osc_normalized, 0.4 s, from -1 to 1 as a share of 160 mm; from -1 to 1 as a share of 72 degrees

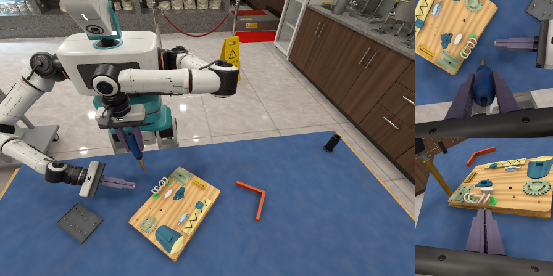R 391 4 72, 9 89 -44, 83 -31 -46, 2. L 352 60 262, -1 0 -100, 2 -100 0, 33. Base. Camera 801 238 768, -67 12 -73, 15 99 2

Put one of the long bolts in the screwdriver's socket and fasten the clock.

[-0.150, 0.233, 0.081, 0.200, -0.345, 0.110, 1.00, 0.000, 0.000, 0.000, 0.000, 0.000, 0.000, 0.65, 0.000, 0.000, 0.000]
